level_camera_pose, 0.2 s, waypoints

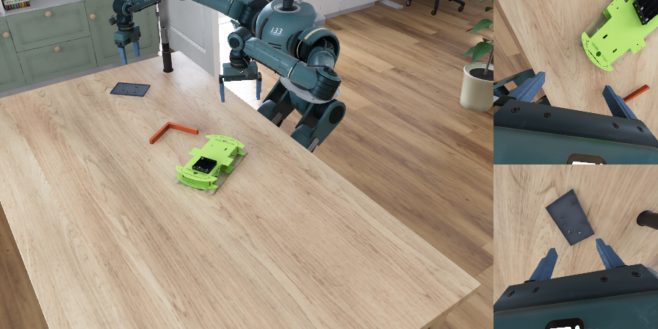R -478 863 1833, -1 100 0, 44 1 90, 74. L -23 823 1437, 0 100 0, -99 0 -13, 110. Base. Camera 1017, 0 61 79, 100 0 0
R380716708499600500544501590074 L494706609500600500401500487110 B500500500

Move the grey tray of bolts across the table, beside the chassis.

B500495500
